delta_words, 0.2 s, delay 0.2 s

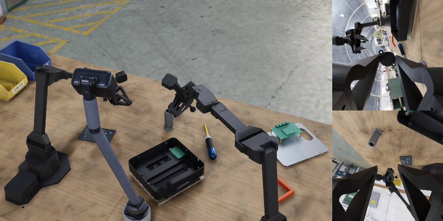R 12 1018 1288, -41 73 54, -54 28 -79, 37. L -184 1109 1437, 77 13 -62, 2 97 23, 27. Camera 1282, -1 63 78, 100 2 0

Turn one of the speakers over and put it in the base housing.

R left 3 down 5 away 4 L right 72 up 19 near 49 tipnear 6 cw 1 tipright 11 close 2
